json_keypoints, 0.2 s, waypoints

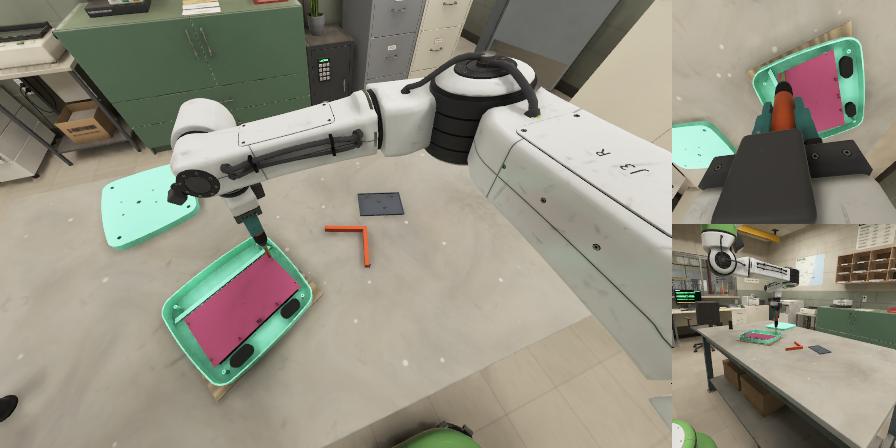R 840 249 957, 0 2 -100, -97 -23 0, 30. Base. Head -20 56. Camera 509 171 1380, 52 -19 -83, -34 -94 0
{"arm": {"points": [840.9, 247.5, 1076.9, 864.6, 255.2, 956.9, 816.1, 243.6, 956.9]}, "base": [0.0, 0.0, 0.000], "head": [-0.347, 0.979]}

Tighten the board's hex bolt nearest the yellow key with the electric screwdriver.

{"arm": {"points": [840.6, 247.1, 1077.8, 850.3, 251.3, 957.8, 830.5, 246.6, 957.8]}}
